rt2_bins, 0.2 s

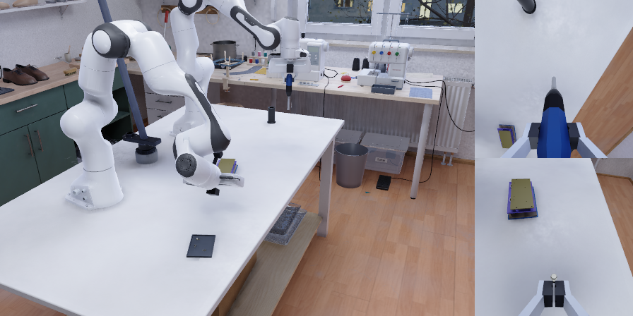R 512 -246 863, -1 79 -61, 99 8 9, 2. L 498 512 1054, 0 0 -100, 93 36 0, 28. Camera 1158 -1452 1587, -40 82 -42, 90 42 -2

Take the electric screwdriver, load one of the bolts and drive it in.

0 110 158 130 164 136 124 244 145 95 132 127 128 122 255
